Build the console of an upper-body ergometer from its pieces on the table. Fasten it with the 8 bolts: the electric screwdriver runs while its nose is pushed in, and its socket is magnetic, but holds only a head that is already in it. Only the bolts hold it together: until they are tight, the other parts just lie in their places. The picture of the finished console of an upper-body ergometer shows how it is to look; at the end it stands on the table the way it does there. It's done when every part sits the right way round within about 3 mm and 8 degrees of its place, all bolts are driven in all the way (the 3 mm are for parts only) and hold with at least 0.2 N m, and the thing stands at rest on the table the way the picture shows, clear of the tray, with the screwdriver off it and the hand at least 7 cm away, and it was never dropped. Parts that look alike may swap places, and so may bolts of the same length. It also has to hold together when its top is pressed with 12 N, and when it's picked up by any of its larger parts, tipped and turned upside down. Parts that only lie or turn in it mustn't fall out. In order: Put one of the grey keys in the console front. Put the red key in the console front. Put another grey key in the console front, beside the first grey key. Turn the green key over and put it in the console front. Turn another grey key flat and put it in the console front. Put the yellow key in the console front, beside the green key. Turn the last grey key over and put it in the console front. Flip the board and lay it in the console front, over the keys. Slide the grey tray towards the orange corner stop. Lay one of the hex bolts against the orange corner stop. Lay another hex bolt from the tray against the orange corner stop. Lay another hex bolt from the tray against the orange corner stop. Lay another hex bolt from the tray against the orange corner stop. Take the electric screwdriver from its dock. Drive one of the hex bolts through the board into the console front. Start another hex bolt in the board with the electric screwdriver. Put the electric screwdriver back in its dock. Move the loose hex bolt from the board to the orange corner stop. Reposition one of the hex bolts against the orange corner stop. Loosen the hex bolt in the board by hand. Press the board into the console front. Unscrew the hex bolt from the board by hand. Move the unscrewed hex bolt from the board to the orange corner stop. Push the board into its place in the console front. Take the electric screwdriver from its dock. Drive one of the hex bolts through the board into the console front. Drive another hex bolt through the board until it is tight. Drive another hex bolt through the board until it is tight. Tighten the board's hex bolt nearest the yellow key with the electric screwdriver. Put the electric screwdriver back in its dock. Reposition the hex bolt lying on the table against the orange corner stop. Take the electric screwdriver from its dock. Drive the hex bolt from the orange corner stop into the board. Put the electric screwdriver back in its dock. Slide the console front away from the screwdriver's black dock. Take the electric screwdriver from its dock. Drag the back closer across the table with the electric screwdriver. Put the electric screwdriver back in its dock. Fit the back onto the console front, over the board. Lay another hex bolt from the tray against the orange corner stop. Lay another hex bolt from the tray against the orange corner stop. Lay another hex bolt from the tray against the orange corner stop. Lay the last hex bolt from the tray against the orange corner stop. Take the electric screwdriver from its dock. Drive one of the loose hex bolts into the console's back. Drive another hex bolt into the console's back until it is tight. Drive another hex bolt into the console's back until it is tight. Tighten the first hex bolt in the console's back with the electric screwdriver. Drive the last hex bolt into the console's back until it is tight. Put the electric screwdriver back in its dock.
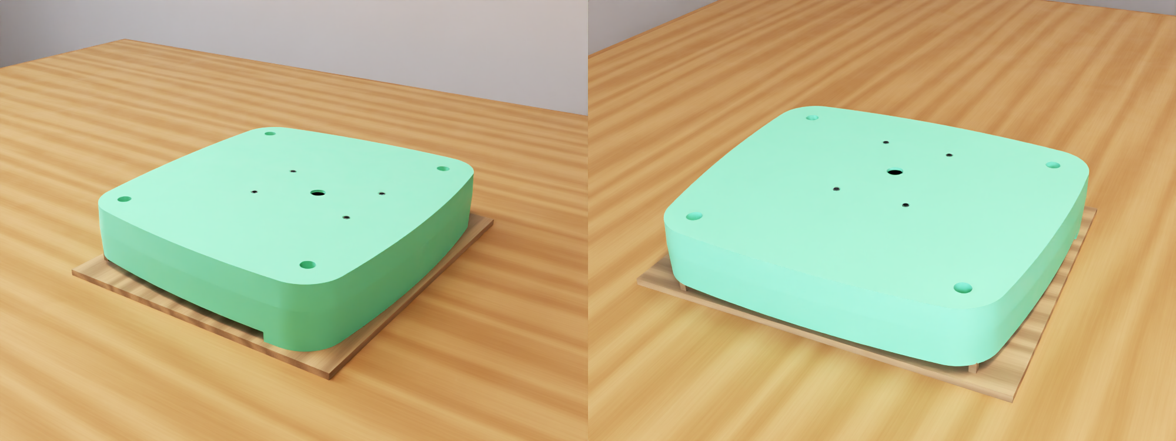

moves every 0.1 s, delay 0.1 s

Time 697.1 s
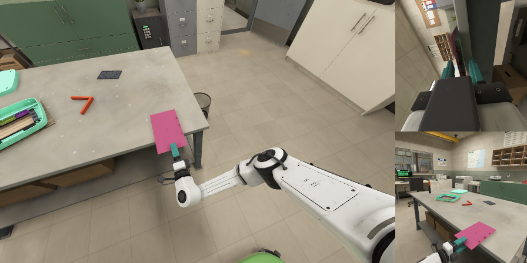C556 R474643324465500594500600500036e562596285 E480556

R508463486499502501500
R507459501496503503500
R509470519491506508495
R513483532487510512500
R515486538485512514500
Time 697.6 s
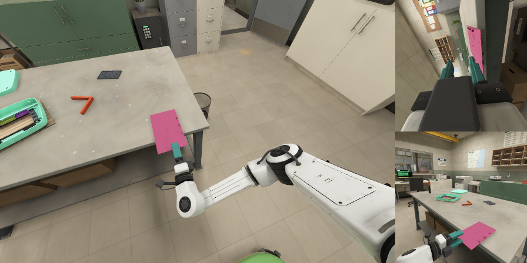C556 R479627324472507596492599490039e570592288 E480556

R517483537485513515500
R517479535485513515500
R516478532485514515500
R515483530486515515500
R514492527487515516500
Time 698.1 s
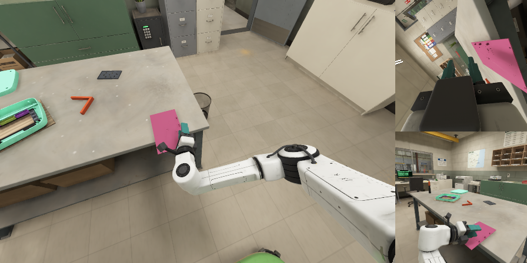C556 R487617342490529595462587470034e575592287 E480556

R514499524488516516500
R514502522488516517500
R513503520488517517500
R514502518489518516500
R513502515490518516500
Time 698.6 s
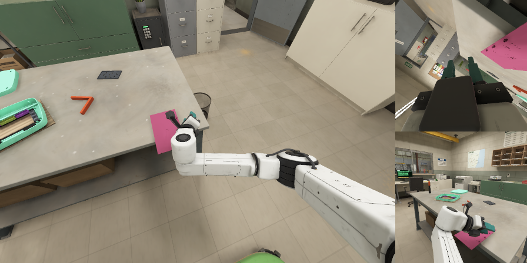C556 R493617354504547588432566468034e572596284 E480556

R513503513490518516500
R512502511490519516500
R510502509490520516500
R508501506491520516500
R507501504491520516500
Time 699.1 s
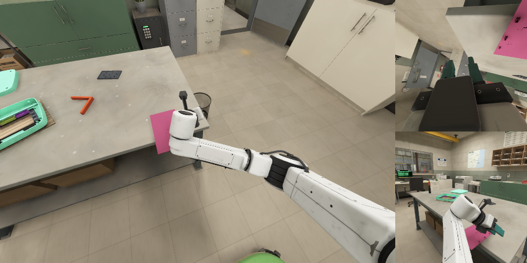C556 R500619361516567572407535489034e564598283 E480556

R506501503491521516500
R504502501491521515500
R502502499492521514500
R501502498492522514500
R500501497491522514500
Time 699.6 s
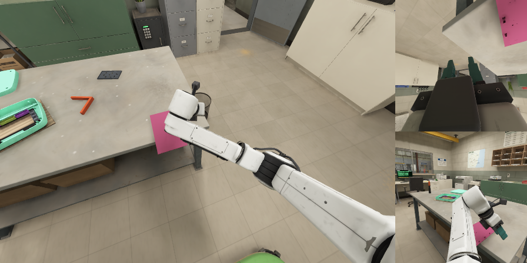C556 R502620361519582553403509522034e556597284 E480556

R498501495491522514500
R496502493491522513500
R495504492491523512500
R494508491490523512500
R492512489490523512500
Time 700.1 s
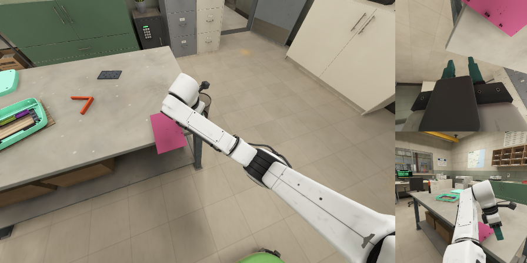C556 R501621359516593534417494555034e550595286 E480556

R490512488490523511500
R489507488490523510500
R488497487490522509500
R487489487490521509500e500490511
R488487489491518507500e513486518
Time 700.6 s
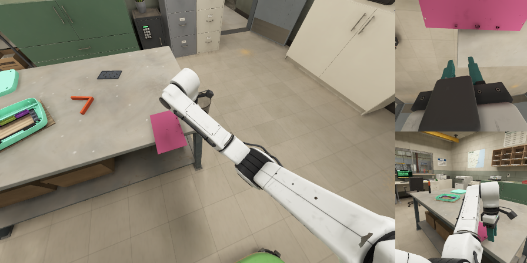C556 R495628350505599509452495587034e544597285 E480556

R493489492493513505500e517486517
R496494494496507503500
hold
hold
hold
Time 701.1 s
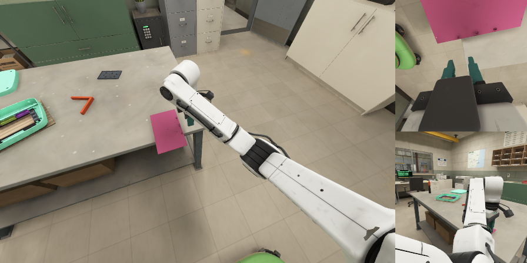C556 R492621349500600500467500594034e548590291 E480556

hold
B502502500
B509508500
B518514500
B524519500
B525521500
